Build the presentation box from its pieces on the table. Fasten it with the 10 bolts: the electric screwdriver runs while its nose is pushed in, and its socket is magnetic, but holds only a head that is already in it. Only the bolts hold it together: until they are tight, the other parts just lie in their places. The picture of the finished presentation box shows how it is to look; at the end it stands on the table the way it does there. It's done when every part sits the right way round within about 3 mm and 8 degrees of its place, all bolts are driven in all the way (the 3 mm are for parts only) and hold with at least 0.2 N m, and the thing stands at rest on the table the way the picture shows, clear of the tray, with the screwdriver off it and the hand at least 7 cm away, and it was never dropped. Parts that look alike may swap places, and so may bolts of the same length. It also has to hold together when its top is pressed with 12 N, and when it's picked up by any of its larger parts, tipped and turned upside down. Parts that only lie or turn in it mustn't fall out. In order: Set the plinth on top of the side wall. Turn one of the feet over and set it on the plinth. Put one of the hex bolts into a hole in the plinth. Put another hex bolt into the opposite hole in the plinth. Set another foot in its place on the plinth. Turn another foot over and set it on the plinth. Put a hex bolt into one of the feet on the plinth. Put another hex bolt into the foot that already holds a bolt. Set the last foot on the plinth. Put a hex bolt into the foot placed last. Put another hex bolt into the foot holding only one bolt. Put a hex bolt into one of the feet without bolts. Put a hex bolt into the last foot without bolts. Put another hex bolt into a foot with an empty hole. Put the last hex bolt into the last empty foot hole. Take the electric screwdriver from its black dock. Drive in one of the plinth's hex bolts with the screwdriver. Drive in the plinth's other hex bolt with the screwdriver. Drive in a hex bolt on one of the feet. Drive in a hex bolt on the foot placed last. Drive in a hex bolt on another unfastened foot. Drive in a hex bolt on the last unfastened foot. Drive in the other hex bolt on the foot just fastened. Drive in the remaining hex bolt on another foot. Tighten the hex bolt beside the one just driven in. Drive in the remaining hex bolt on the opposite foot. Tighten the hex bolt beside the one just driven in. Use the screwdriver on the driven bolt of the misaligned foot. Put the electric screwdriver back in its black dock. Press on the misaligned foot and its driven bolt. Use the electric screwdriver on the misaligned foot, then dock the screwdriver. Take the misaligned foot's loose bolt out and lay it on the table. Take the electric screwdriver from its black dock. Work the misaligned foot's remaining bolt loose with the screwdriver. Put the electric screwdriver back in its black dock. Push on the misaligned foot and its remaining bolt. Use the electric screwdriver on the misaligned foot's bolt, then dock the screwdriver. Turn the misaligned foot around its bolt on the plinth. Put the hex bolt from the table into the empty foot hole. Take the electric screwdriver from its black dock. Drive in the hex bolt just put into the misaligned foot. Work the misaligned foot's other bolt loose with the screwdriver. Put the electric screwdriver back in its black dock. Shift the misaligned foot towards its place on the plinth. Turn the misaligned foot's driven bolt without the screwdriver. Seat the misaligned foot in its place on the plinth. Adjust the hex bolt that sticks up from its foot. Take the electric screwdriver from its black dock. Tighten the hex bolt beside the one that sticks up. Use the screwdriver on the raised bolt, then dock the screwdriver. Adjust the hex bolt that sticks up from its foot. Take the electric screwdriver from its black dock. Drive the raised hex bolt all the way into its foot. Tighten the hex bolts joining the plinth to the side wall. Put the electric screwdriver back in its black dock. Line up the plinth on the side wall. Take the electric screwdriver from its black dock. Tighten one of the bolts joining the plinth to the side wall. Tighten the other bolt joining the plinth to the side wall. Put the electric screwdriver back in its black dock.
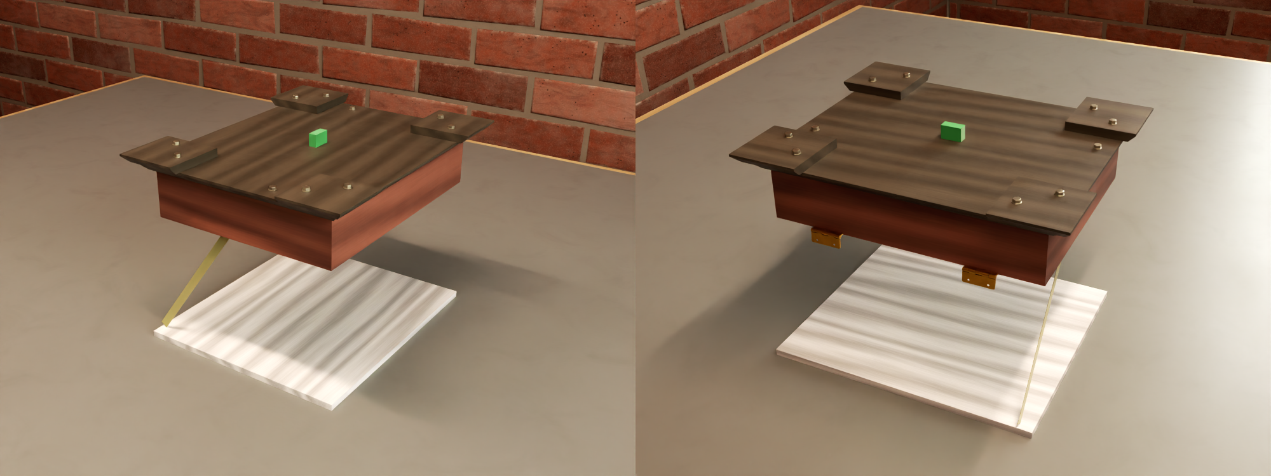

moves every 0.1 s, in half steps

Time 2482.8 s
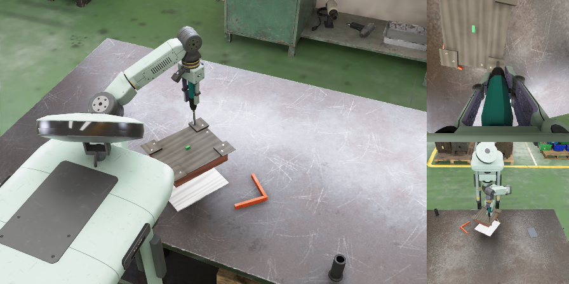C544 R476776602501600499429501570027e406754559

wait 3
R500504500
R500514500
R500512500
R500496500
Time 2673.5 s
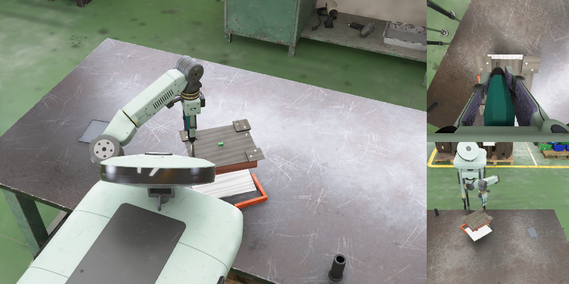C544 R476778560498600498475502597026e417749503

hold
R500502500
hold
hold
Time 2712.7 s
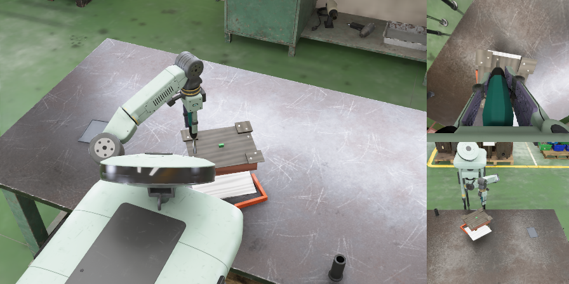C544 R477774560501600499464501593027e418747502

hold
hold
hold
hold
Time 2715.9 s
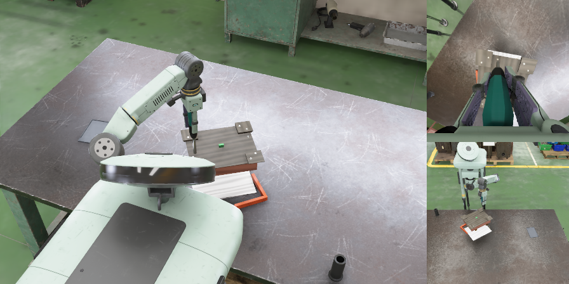C544 R477774560501600499464501593027e418747502

R500498500500502500500
R500494500500512500500
R500490500500526500500
R500490500500552500500
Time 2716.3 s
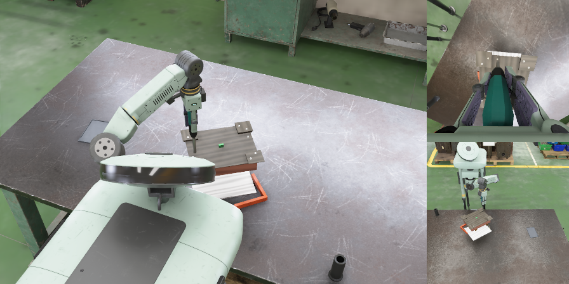C544 R477772561500600499476501597027e418747502

R502494500500578500500
R500496500500598500500e500514510
R500498500500604500500e499510506
R500498498500610500500e500500498
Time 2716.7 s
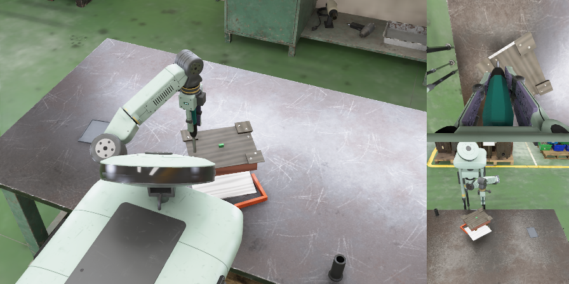C544 R477772561500600499544501590027e418750505

R500498500502612500500e500504502
R498498500502610500500e499496496
R498498500500610500500e500502502
R498498500500610500500e500498498
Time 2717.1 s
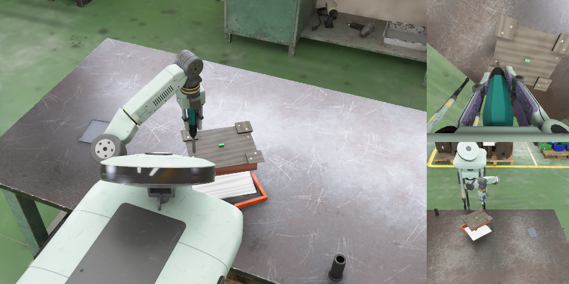C544 R477772561500600500595500532027e418750504

R498498502500612500500e500500502
R498498502500610500500e499492496
R498498500500610500500e500500500
R498498500500612500500e499498496
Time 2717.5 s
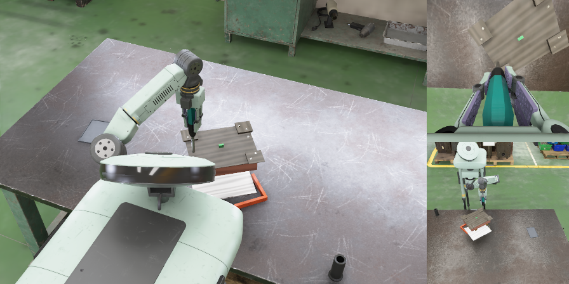C544 R477772561500600500589500455027e418750504

R498498500500612500500e500506502
R498498502500610500500e500496498
R498500502500612500500e500504502
R498498500500612500500e500496498
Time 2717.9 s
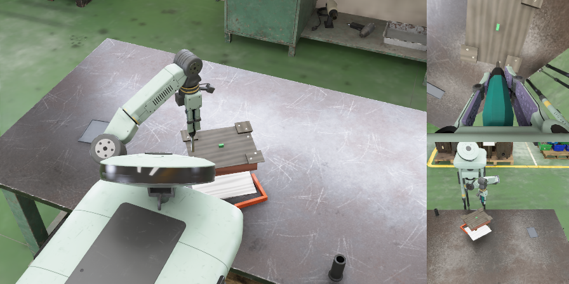C544 R477772561500600500541500409027e418750504

R500498500500612500500e500504502
R500496500500610500500e500496498
R500498500500612500500e500504502
R498498502500610500500e500496498
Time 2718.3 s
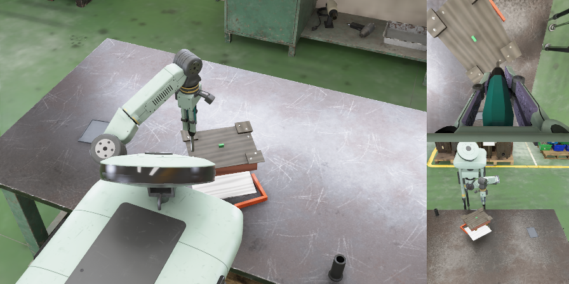C544 R476772561501600500454500411027e418750505

R498500502500610500500e500504502
R500500500500610500500e499498496
R500502500500612500500e498504500
R500502500500608500500e499496496
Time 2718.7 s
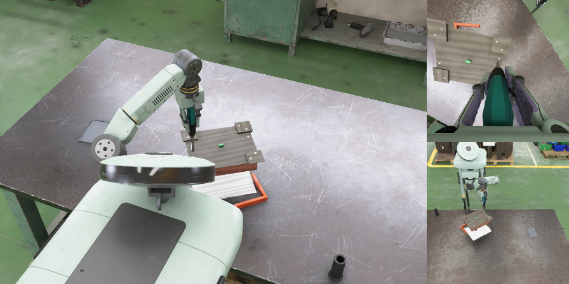C544 R476773561501600500405500469027e418750505

R500504500500596500500
R500504500500572500500e499510504
R500502500500544500500
R500500498500522500500
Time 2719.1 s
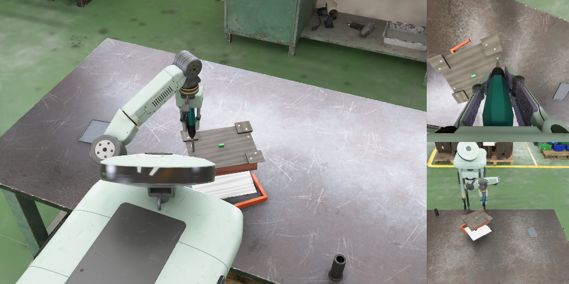C544 R476773562501600499401501512027e418752505

hold
R500498500
hold
hold
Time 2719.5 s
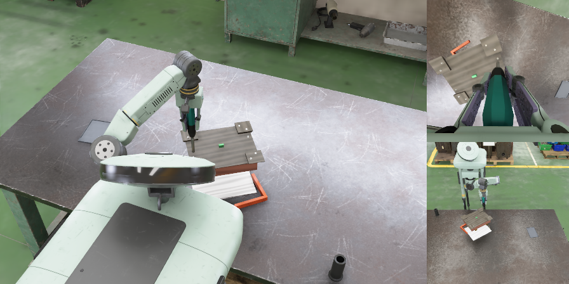C544 R476774561501600500401501515027e418752505

hold
hold
hold
hold
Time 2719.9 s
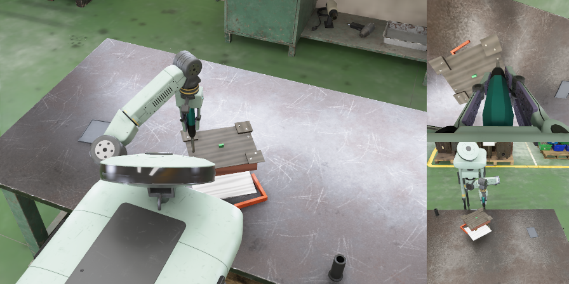C544 R476774561501600500401501515027e418752505

hold
hold
hold
hold
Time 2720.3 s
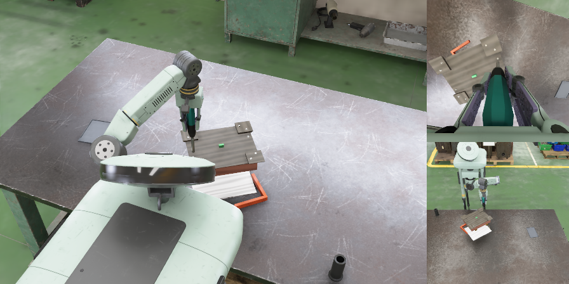C544 R476774561501600500401501515027e418752505

hold
hold
hold
hold
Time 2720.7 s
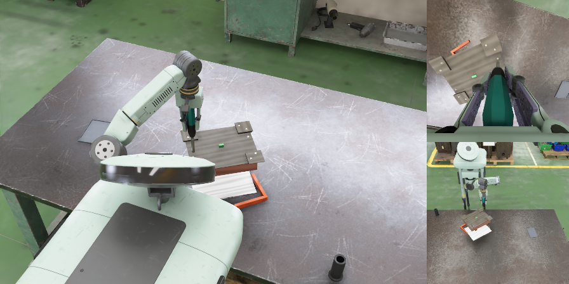C544 R476774561501600500401501515027e418752505

hold
hold
hold
hold
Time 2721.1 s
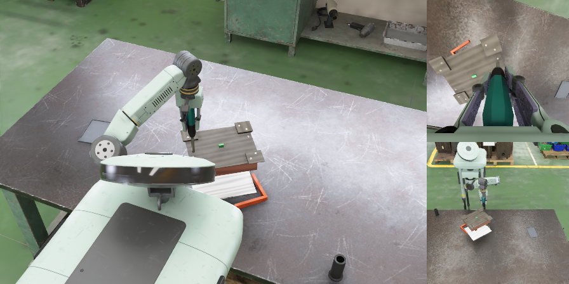C544 R476774561501600500401501515027e418752505

hold
hold
hold
hold
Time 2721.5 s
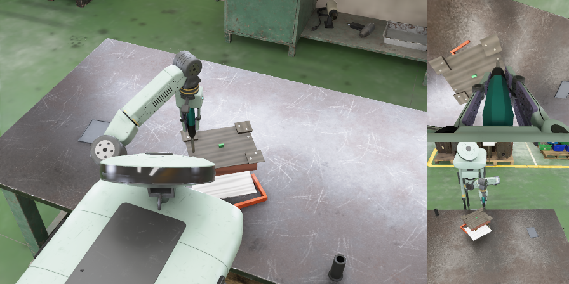C544 R476774561501600500401501515027e418752505

hold
hold
hold
hold
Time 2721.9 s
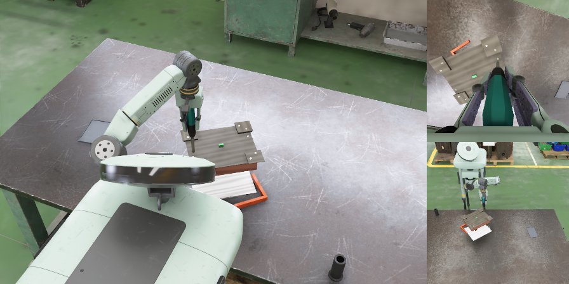C544 R476774561501600500401501515027e418752505

hold
hold
hold
hold
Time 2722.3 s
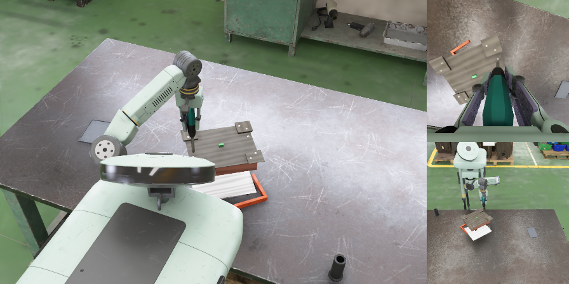C544 R476774561501600500401501515027e418752505

hold
hold
hold
hold
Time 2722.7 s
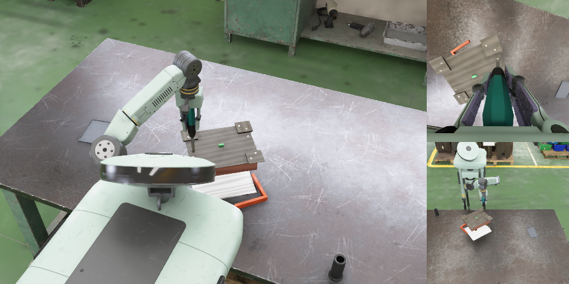C544 R476774561501600500401501515027e418752505

hold
hold
hold
hold
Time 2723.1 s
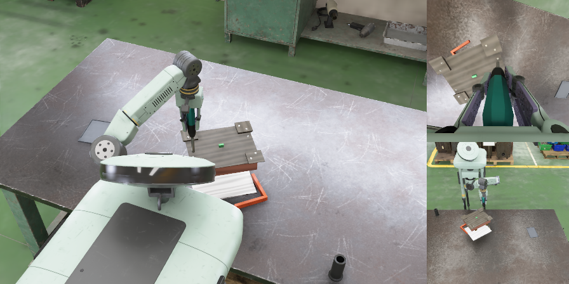C544 R476774561501600500401501515027e418752505

hold
hold
hold
hold
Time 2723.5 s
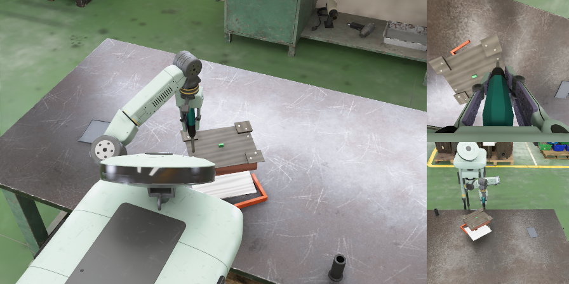C544 R476774561501600500401501515027e418752505

hold
hold
hold
R499502496500498500500e499492494
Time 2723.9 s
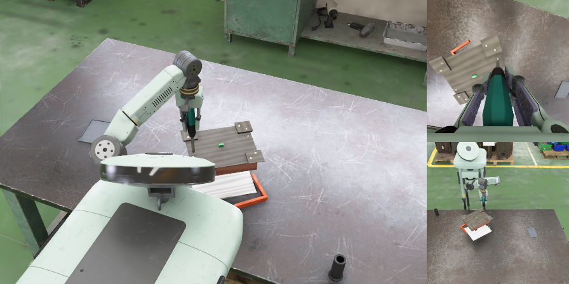C544 R476774561501600500401501515027e418752505

R499504494500492500500e496486487
R500508490498488500500e495482483
R498508490498486500500
R501510492498490500500e496490489
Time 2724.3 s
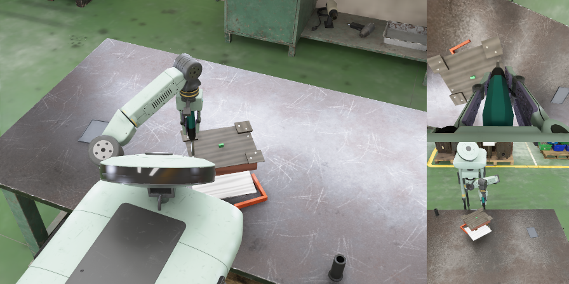C544 R476776560500600499400501507027e417750503

R499508496500494500500
R500506498
R500504500
R500504500
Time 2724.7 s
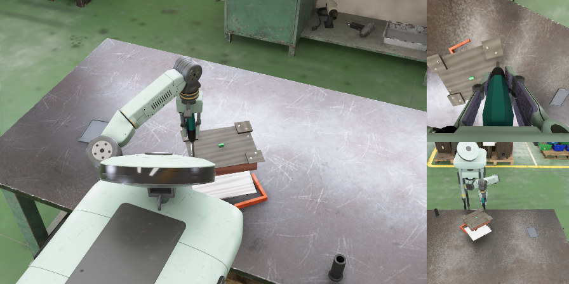C544 R476777559500600499400500505027e416749502

hold
R500504500
hold
R500506500
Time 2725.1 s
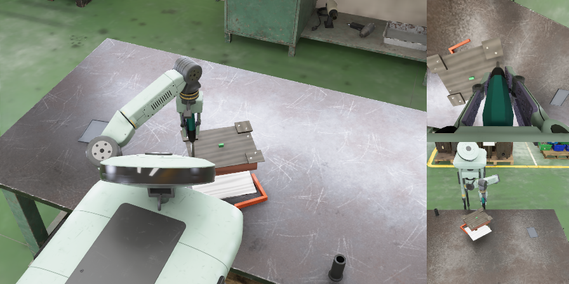C544 R476777559500600499400501505027e416750502

hold
hold
hold
hold
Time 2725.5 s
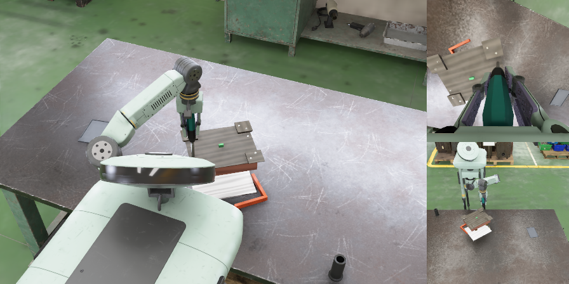C544 R476777559500600499400500505027e416750502

hold
hold
R500504500500504500500
R500504500500506500500
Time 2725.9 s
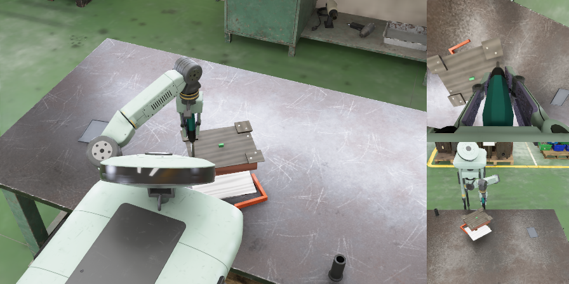C544 R476777559500600499400501507027e416750502

R500504500500508500500
R500504500500510500500
R500504500500512500500
R498500500500510500500
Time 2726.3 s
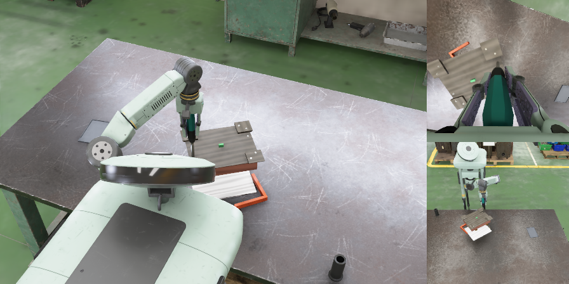C544 R476778559500600499401500514027e416751502

R498502500500510500500
R498502502500510500500
R500502502500510500500
R500502502500510500500
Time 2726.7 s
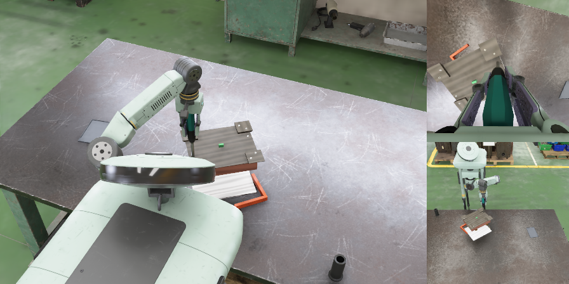C544 R476778559500600498402501520027e416752503

R500502502500510500500
R502502502500510500500
R502502500500510500500
R500502500500508500500
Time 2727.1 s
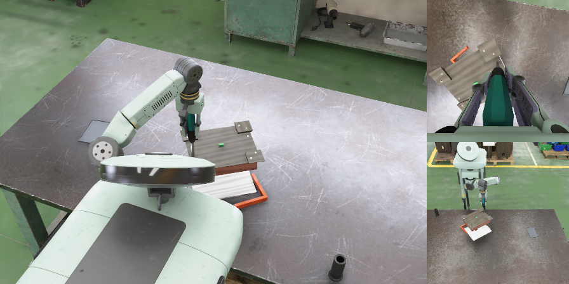C544 R476778559500600498404500527027e416752503

R500502500500500500500
R500502500500490500500
R502502498500482500500
R500502498500480500500
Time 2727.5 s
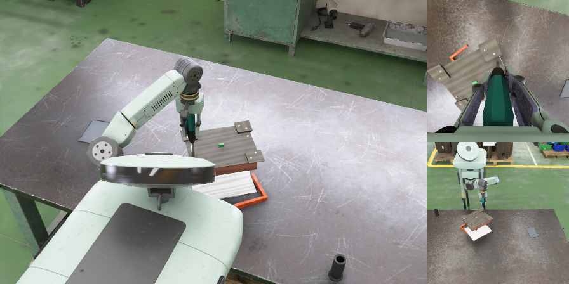C544 R476778559500600499402500519027e416752503

R500502498500480500500
R498502500500480500500
R498502500500480500500
R498502500500480500500
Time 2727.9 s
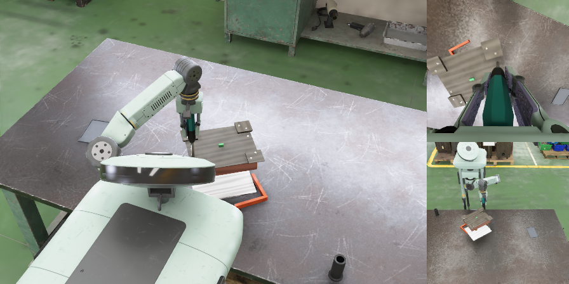C544 R476778559500600499400500507027e415751502

R500502502500480500500
R500502502498480500500
R500502502500480500500
R502502502500480500500
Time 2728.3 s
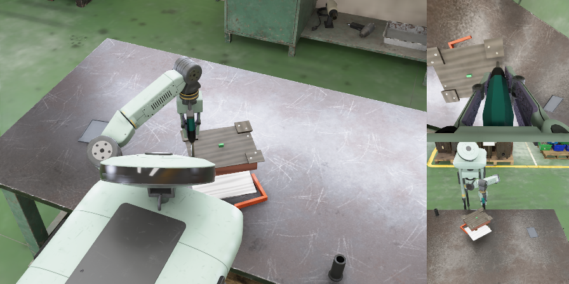C544 R476778559501600498400500492027e416749501

R502500500500482500500
R500502500500484500500
R500502500500508500500e497498496
R500502500500540500500
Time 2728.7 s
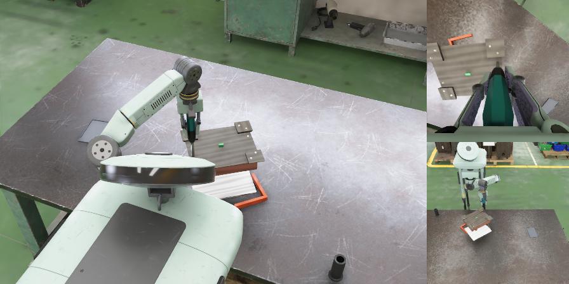C544 R476778559500600498400500490027e416748501

R500502500500542500500
hold
R500502500500504500500
hold
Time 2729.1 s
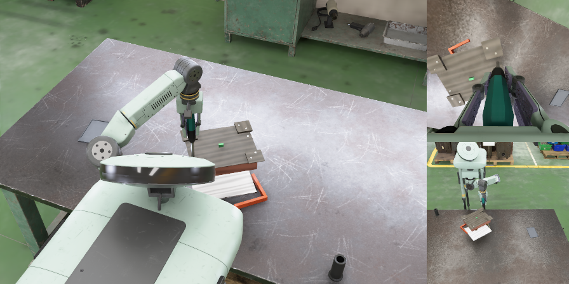C544 R476778559500600499400500505027e416750502

hold
hold
hold
hold
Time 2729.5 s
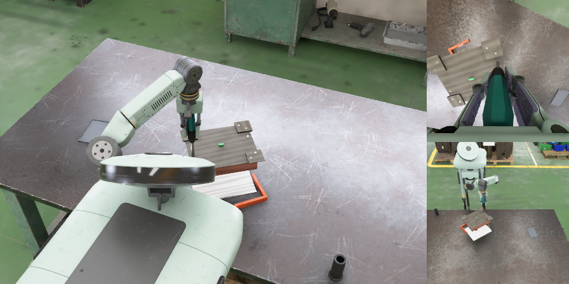C544 R476778559500600499400500505027e416750502

hold
hold
hold
hold
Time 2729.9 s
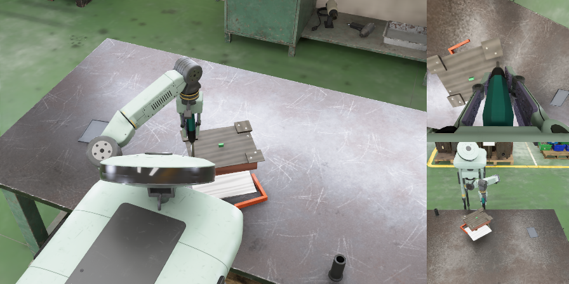C544 R476778559500600498400500505027e416750502

hold
hold
hold
hold
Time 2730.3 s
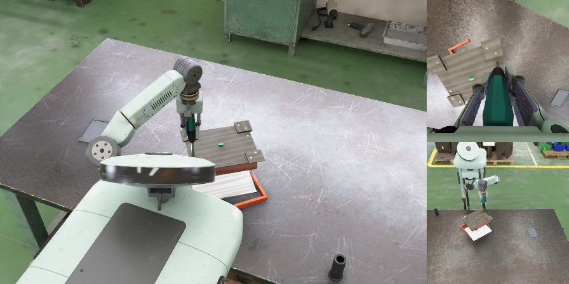C544 R476778559500600498400500505027e416750502

hold
hold
hold
hold
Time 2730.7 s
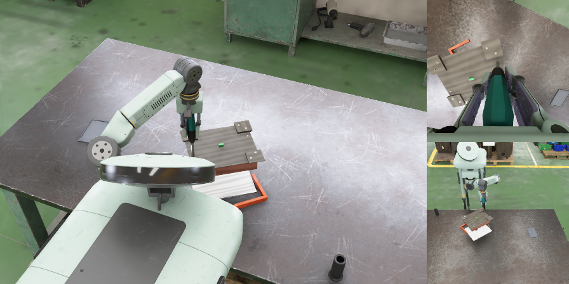C544 R476778559500600498400500505027e416750502

hold
hold
hold
hold
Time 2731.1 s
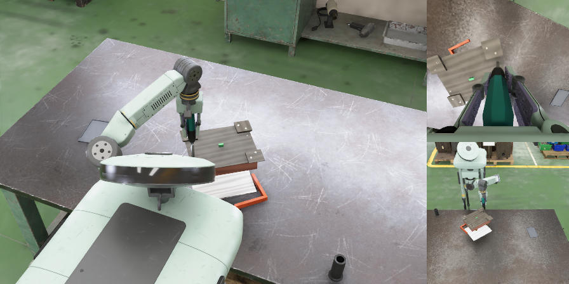C544 R476778559500600498400500505027e416750502

hold
hold
hold
hold
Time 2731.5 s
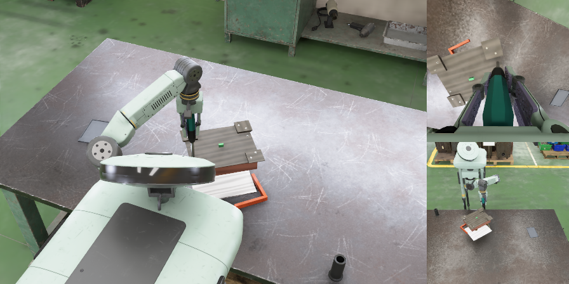C544 R476778559500600498400500505027e416750502

hold
hold
hold
hold
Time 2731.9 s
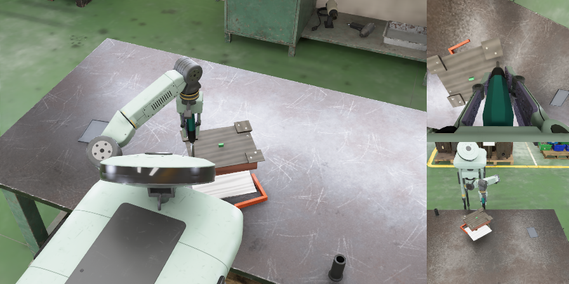C544 R476778559500600498400500505027e416750502

hold
hold
hold
hold
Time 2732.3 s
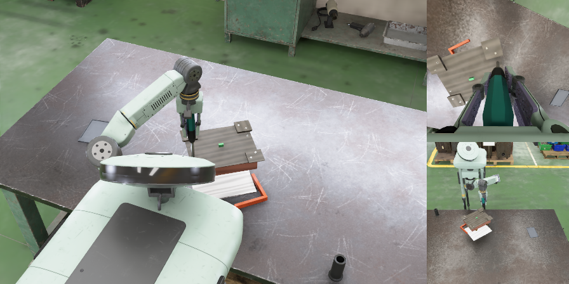C544 R476778559500600499400500505027e416750502

hold
hold
hold
hold
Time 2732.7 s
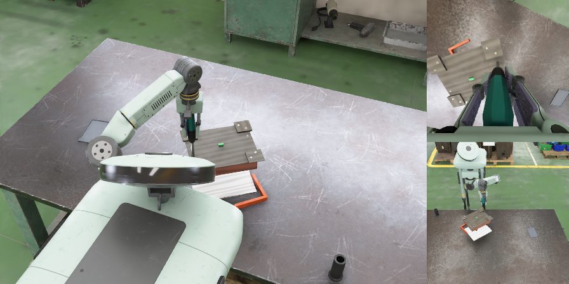C544 R476778559500600499400500505027e416750502

hold
hold
hold
hold
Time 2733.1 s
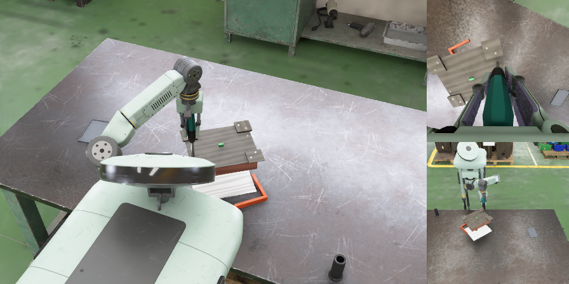C544 R476778559500600499400500505027e416750502

hold
hold
hold
hold
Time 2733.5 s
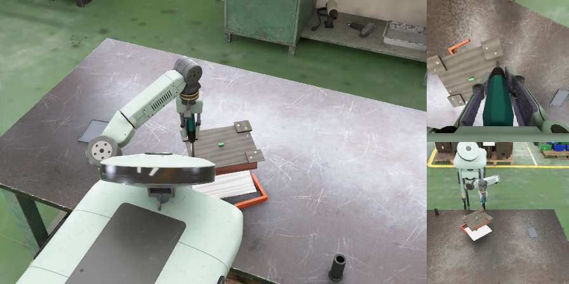C544 R476778559500600499400500505027e416750502

hold
hold
hold
hold
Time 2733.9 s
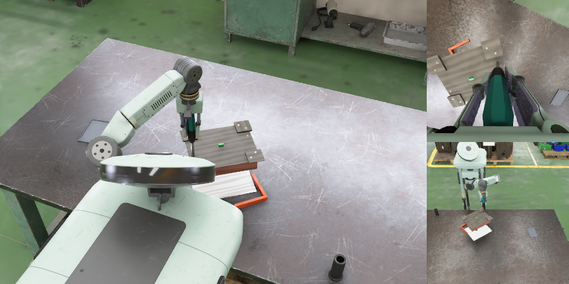C544 R476778559500600499400500505027e416750502

hold
R500510500
R500518500
R500516500
